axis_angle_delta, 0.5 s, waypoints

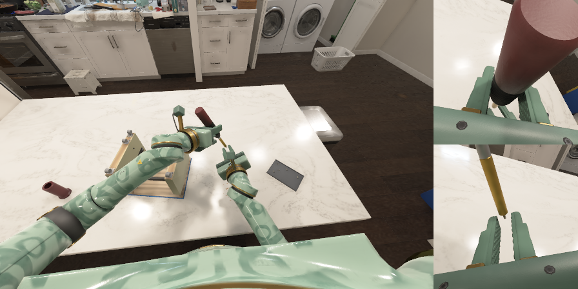R 474 -89 171, 95 5 -29, 18 -89 41, 15. L 493 -39 284, 68 -62 -40, -50 -79 36, 29. Base. Camera 117 -8 680, 60 -6 -79, -11 -99 0

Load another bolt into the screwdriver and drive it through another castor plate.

right position: -0.2 -0.1 0.0; gripper: 1.2
left position: 0.0 0.3 0.6; gripper: 0.0
